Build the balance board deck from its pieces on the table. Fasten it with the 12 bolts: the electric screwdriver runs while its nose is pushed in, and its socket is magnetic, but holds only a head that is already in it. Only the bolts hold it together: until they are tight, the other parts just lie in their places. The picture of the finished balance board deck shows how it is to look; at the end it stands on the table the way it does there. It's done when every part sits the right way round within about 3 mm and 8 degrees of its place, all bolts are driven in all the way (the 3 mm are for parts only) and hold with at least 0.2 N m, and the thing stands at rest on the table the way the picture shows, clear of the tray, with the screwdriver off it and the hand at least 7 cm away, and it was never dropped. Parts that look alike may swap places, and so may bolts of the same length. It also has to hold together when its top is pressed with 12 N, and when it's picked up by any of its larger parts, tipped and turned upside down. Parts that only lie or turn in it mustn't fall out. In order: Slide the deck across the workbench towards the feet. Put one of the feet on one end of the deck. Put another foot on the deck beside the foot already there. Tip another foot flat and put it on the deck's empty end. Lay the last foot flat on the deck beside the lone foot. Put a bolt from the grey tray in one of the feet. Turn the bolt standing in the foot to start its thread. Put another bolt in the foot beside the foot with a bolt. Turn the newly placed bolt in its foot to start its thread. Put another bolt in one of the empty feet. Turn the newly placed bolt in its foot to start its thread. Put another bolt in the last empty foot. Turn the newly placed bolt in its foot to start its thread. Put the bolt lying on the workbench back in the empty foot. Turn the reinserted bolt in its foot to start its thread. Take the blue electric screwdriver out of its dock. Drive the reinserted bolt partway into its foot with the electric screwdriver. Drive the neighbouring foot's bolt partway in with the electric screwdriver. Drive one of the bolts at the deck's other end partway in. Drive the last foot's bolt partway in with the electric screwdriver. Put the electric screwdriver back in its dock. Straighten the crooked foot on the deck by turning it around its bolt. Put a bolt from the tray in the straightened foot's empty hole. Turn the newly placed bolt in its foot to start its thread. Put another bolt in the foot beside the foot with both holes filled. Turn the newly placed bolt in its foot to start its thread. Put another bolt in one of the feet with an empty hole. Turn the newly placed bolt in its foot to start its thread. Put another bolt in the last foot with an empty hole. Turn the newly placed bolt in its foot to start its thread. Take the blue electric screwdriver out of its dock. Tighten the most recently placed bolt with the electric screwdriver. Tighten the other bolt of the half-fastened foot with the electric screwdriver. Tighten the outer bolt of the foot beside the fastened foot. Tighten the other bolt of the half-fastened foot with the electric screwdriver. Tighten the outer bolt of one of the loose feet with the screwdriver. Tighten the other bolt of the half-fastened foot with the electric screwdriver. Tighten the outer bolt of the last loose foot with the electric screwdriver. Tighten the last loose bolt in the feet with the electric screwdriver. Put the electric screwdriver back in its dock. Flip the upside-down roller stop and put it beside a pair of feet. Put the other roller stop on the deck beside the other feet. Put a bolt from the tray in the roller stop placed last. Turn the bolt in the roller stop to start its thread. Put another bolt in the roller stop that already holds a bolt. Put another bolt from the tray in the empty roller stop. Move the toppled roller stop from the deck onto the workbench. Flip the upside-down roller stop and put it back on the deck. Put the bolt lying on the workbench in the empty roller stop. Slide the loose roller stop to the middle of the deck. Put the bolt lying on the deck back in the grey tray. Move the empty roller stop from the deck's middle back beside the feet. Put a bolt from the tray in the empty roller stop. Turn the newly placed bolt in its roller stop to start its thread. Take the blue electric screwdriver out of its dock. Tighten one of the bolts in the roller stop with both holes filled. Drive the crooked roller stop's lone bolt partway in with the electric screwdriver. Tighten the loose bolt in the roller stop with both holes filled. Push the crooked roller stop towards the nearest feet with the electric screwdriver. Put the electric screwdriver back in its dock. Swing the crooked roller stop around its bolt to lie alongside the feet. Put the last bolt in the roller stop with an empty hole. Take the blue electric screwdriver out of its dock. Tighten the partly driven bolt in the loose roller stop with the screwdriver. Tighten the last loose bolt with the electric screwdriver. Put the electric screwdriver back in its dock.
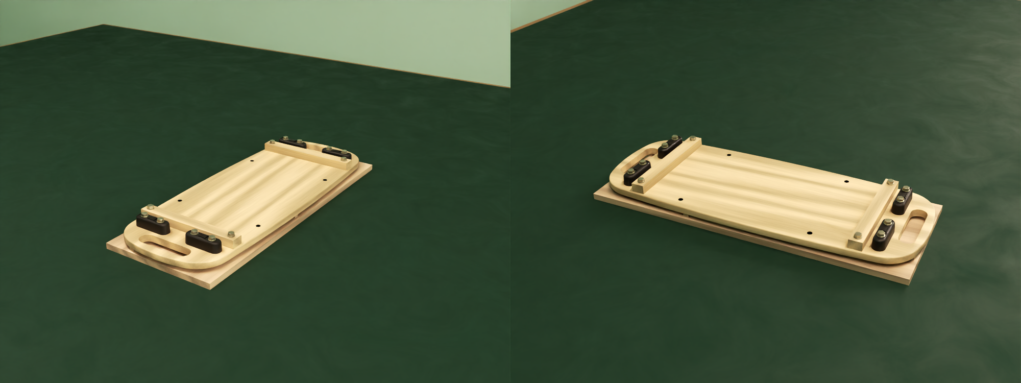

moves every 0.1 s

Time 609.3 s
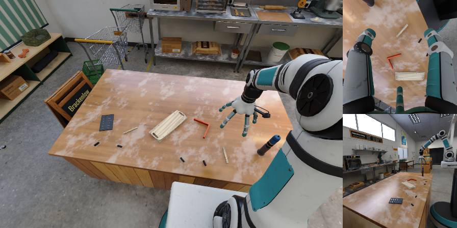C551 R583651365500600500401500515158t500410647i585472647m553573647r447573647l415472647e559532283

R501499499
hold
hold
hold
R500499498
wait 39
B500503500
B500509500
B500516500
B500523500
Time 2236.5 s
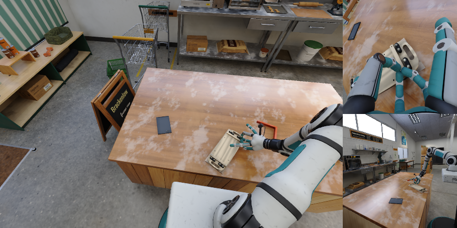C551 R611713370444562555544579457004t500491631i603467637m507508632r493509632l396466636e613582307

R499502500
R498502500500499500500
hold
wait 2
R500499499
hold
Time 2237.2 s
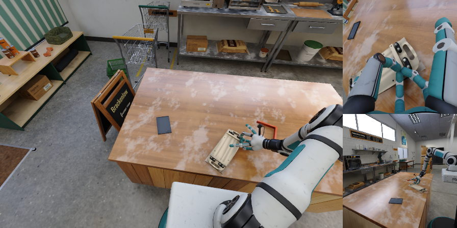C551 R611713371443562555545579457004t500491631i603467637m507508632r493509632l396466636e613583308

hold
Rt500499501i502499499r501500500l499500499
R500500499t500497501i506498495m500502500r500501500l495498496
Rt500496501i508497493m501503500r499502500l492497493
Ri507498494r499502501l492497493
R500499498m501502501
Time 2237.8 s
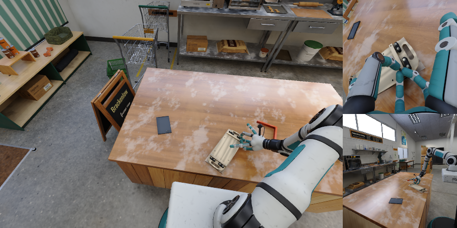C551 R611714370443562555545579457009t500487632i610464631m507510632r492510632l390464631e613583307

hold
R501499498
R501499498
R500499498
Rt500499500
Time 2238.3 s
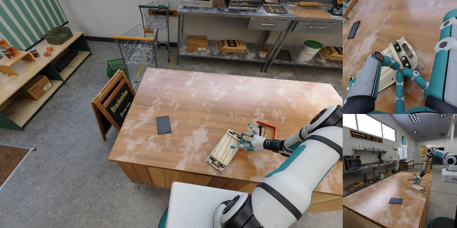C551 R612714370443562555545579457010t500487632i613464629m508511633r492510633l387463629e613583307

R499498499t500498500m501502500r499502500
hold
Rm501501500
R500498499m501501500
R500497499t500498500m501501500r499501500
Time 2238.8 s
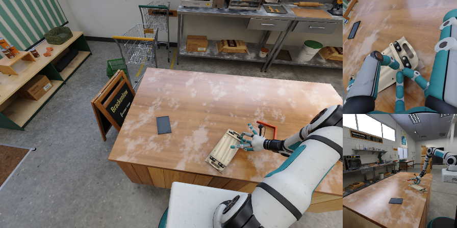C551 R612713370443562555545579457014t500485632i613464629m509512633r491512633l387463629e613583307

Rt500499500
R499497500t500497500m502502500r498502500
R499496500t500499500m501501500r499501500
R499495500t500497500m502503500r498503500
R499495500
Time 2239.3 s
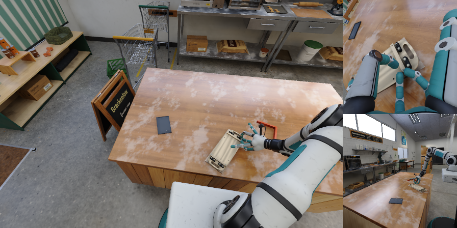C551 R612712370443562555545579457019t500482633i613464629m510514633r490514633l387463629e613582307

R500494500t500498500
R500493499
R499489499
R499486499
R499489499
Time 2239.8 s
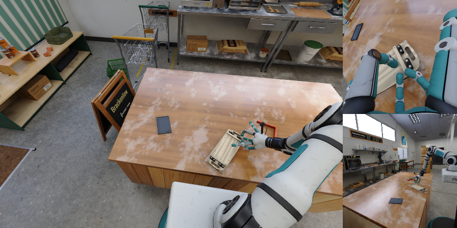C551 R612707370443562555545579457023t500480633i613464629m512516633r488516633l387463629e611578306

R499495499
hold
hold
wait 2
R499498500502497495500t500498500m501502500r499502500
R498497501504488484500
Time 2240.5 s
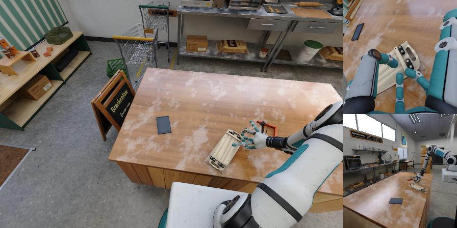C551 R612706370444563554547578459024t500480633i613464629m512516633r488516633l387463629e611576305

R497495502505479474500t500498500
R497495502505475470500
R497495503504473471500
R497495502503471473500
R497495502502470474500
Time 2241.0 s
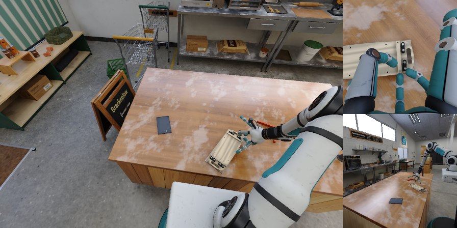C551 R611705371460583538590544498027t500478633i613464629m513518633r487518633l387463629e600566308

R496495502501469476500
R496496503501467478500
R497497503500466480500
R498497502500465482500
R498497502501463484500
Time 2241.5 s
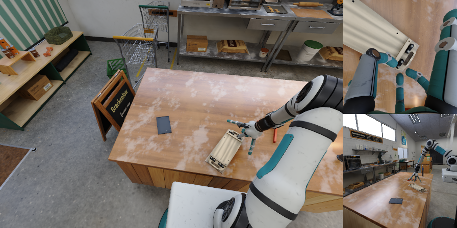C551 R610704372478595521583507556027t500478633i613464629m513518633r487518633l387463629e590560311

R497498502501462486500
R498498502501461488500
R498499501501460490500
R498499501501460491500
R498499501501459492500
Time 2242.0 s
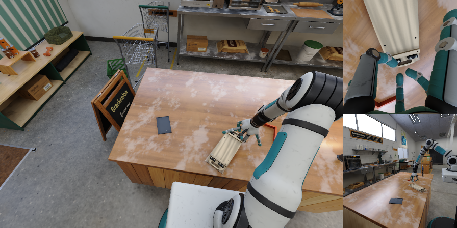C551 R609703373488599511522492597028t500478633i613464629m513518633r487518633l387463629e585560313

R498500501501458493500
R498500501501458494500
R498500501501458494500
R499500501501458494500
R499500501500458495500
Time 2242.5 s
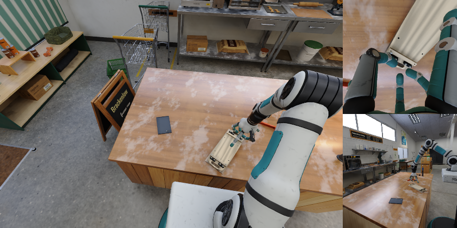C551 R609704374494600505445492583028t500478633i613464629m513518633r487518633l387463629e583561315

R499500501499457495500
R498500501499457496500
R498500501499461497500
R497499503499468497500
R496498503499476498500
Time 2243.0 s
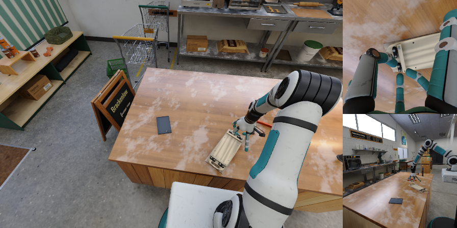C551 R608704375499600501404498529028t500478633i613464629m513518633r487518633l387463629e581561317

R497498502499485499500
R499499501499492499500
hold
hold
hold
hold
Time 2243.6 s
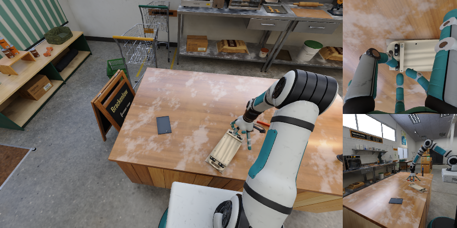C551 R607704376501600499400501509028t500478633i613464629m513518633r487518633l387463629e580562318

hold
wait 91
R501500498501497500500t500502500m499498500r501498500
R505505494502487501500t500505500m497496500r503495500
R509511490502477502500t500505500m497496500
R510513488502473502500t500502498m498498498r502498498l500501501
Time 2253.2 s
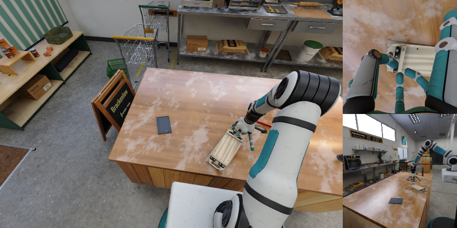C551 R609706374499600501400499491020t500482633i613464629m511515633r489514633l387463629e582563318

R509512488503473501500t500508494i497501502m495493494r505493494l504502504
R509512488504473501500t500513490i494502505m492489491r508490491l506502505
R508512489503476501500t500513492i494502505m493489492r507490492l506502505
R505511493502485500500t500507496i494502505m495493495r505494495l506502505
R502508497501494500500t500491508i505498496m503507506r497507506l495498496
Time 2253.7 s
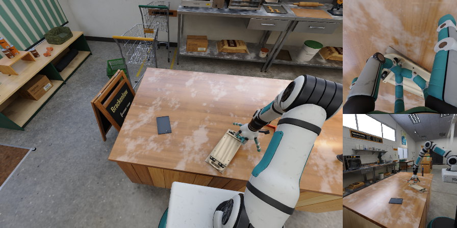C551 R613713369496600505413499451000t500493625i607465634m506506627r494506627l393465634e587566317

R501504498
hold
R500499499
hold
hold
hold
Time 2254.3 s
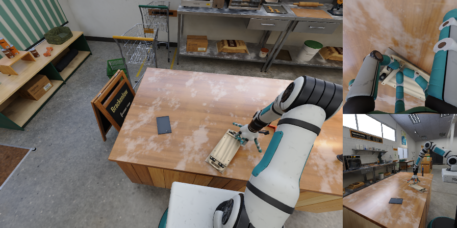C551 R614714369496600505414499449015t500484632i613463629m509513633r491513633l388463629e588566317

R499501500
R499502500
R499503499
R500503499
hold
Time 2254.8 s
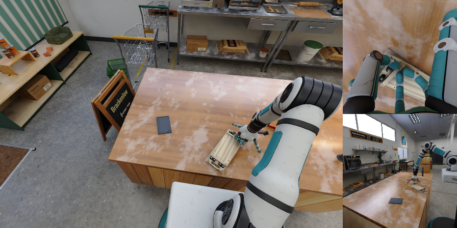C551 R613716369496600505414499449015t500484632i613463629m509513633r491513633l388463629e588568318

hold
Rt500502500m499498500r501499500
Rt500505500m497496500r503496500
hold
Rt500505500m497495500r503496500
Rt500505500m497495499r503496499
Rt500505500m497495499r503496499
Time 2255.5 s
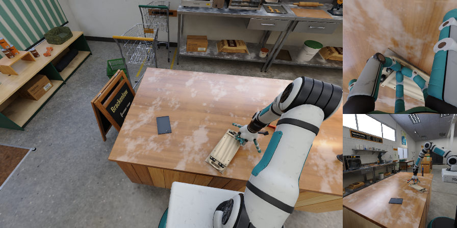C551 R613716369496600505414499449004t500491633i613463629m506508633r493508633l388463629e588568318

Rt500501500m499499499r504495501
Rt500501499m499499499r501499499
Ri499500501m498499499l501501501
hold
Ri498501502l502501502
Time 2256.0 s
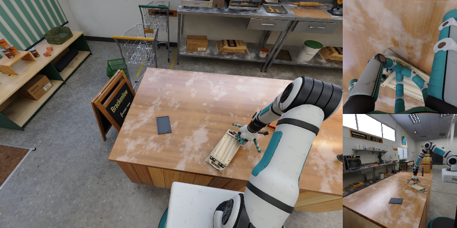C551 R613716369496600505414499449000t500492632i612463630m505507633r495506632l388464630e588568318

Rt500501500l502500502
hold
Rl501500501
hold
hold
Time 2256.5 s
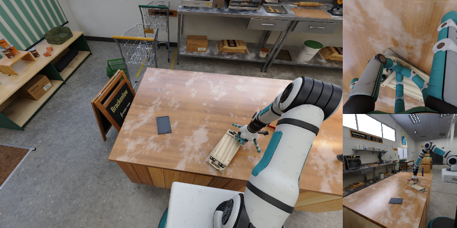C551 R613716369496600505414499449000t500493632i611464631m505506633r494507632l390464632e588568318

hold
hold
hold
hold
hold
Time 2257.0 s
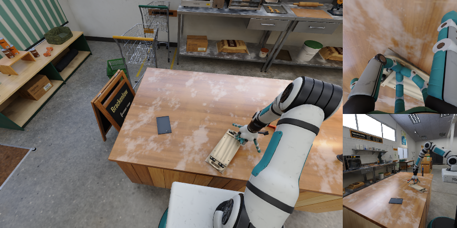C551 R613716369496600505414499449001t500493632i611464631m505506633r494507632l390464632e588567318

hold
hold
hold
R500499498
R501499498
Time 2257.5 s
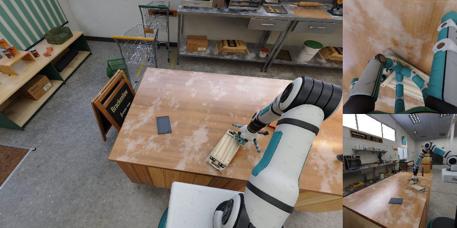C551 R613716369496600505414499449001t500493632i611464631m505507633r494507632l390464632e588568318

hold
hold
R500501499
Rr502499500
hold
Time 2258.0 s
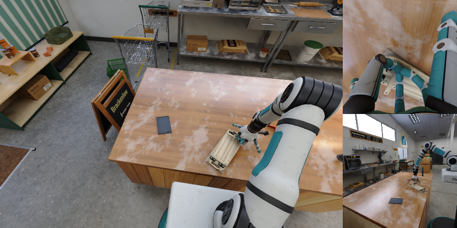C551 R614716369496600505414499449000t500493632i611464631m505506633r494507632l390464632e588567318

hold
hold
hold
hold
hold
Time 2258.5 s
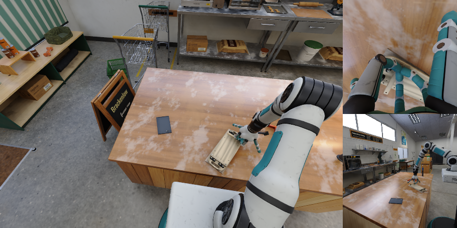C551 R614716369496600505414499449000t500493632i611464631m505506633r494506633l390464632e588567318

hold
hold
hold
hold
hold
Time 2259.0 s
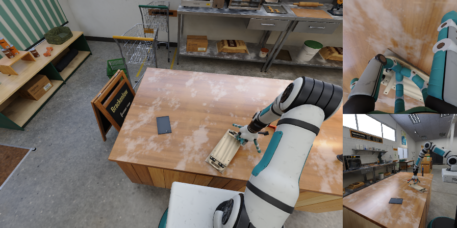C551 R614716369496600505414499449000t500493632i611464631m505506633r494506633l390464632e588567318

hold
hold
hold
hold
hold
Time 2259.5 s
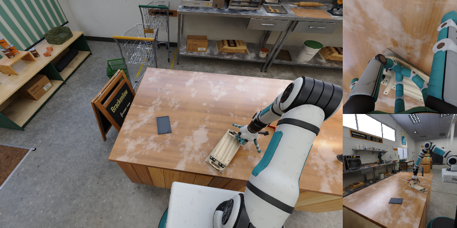C551 R614716369496600505414499449000t500493632i611464631m505506633r494506633l390464632e588567318

hold
hold
hold
hold
hold
